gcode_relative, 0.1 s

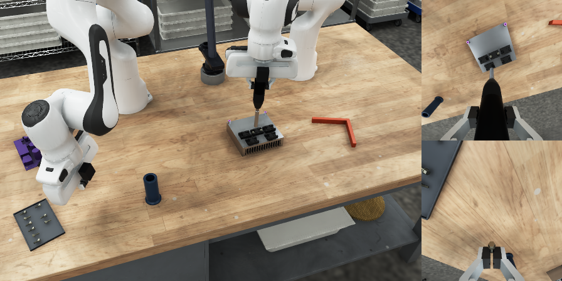R 507 -547 88, -6 17 -98, -82 56 14, 3. L 443 1 260, -1 0 -100, 34 94 0, 33. Camera 1307 -427 917, -70 22 -68, 30 95 0

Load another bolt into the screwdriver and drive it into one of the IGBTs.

T1 G91 G1 X0.8 Y18.9 Z4.9 A1.2 B2.3 C-6.1 S5.7
T2 G91 G1 X14.7 Y-4.8 Z10.0 A0.0 B0.0 C0.0 S0.0
